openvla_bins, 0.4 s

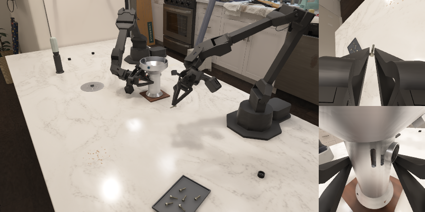R -28 -125 1192, 95 26 -20, -30 48 -82, 60. L 54 -11 821, -45 87 -21, -20 14 97, 8. Camera 565, 0 -87 -49

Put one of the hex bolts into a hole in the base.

128 128 128 128 128 128 217 113 73 174 94 219 131 14
